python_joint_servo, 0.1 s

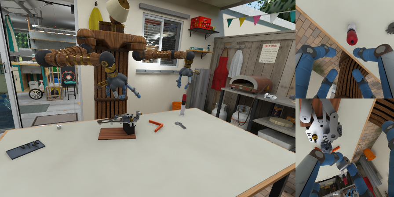R joints 36 81 -86 95 115 -85 -84, 602 -17 278, -40 41 -82, -67 48 57, 20, tips 0 -19 178, 115 0 177, 0 20 178, -116 0 177. L joints 104 94 -89 120 96 -96 -160, 386 611 294, -14 0 -99, 99 8 -14, 61, tips 0 40 179, 41 0 179, 0 -40 179, -41 0 179. Torso joints 336. Base. Camera 1549 -221 540, -89 36 -27, 36 93 7
right.servo_j([0.625, 1.414, -1.507, 1.666, 2.006, -1.490, -1.459])
right.gripper.move(0.020)
right.move_thumb(0.000, -0.019, 0.178)
right.move_index(0.115, 0.000, 0.177)
right.move_middle(0.000, 0.020, 0.178)
right.move_ring(-0.116, 0.000, 0.177)
left.servo_j([1.816, 1.639, -1.561, 2.095, 1.674, -1.675, -2.784])
left.gripper.move(0.061)
left.move_thumb(0.000, 0.040, 0.179)
left.move_index(0.041, 0.000, 0.179)
left.move_middle(0.000, -0.040, 0.179)
left.move_ring(-0.041, 0.000, 0.179)
torso.move(0.336)
base.move(0.000, 0.000, 0.000)

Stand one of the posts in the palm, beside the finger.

right.servo_j([0.722, 1.374, -1.523, 1.662, 2.073, -1.455, -1.304])
right.gripper.move(0.005)
right.move_thumb(0.000, -0.012, 0.174)
right.move_index(0.116, 0.000, 0.177)
right.move_middle(0.000, 0.010, 0.173)
left.servo_j([1.815, 1.638, -1.563, 2.095, 1.671, -1.674, -2.784])
left.move_index(0.041, 0.000, 0.178)
left.move_middle(-0.001, -0.040, 0.178)
torso.move(0.338)
